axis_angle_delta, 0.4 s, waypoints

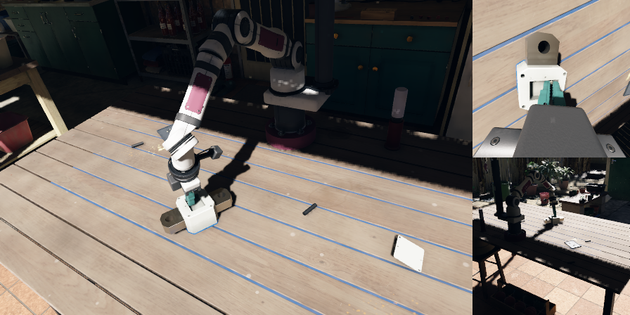R 450 -67 67, -18 -32 -93, -46 -81 37, 5. Camera 872 454 650, -63 -51 -59, -54 83 -14

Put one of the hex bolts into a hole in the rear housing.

position: 0.0 -0.1 -0.1; rotation: -0.93 0.38 0.00 0.1; gripper: 0.2
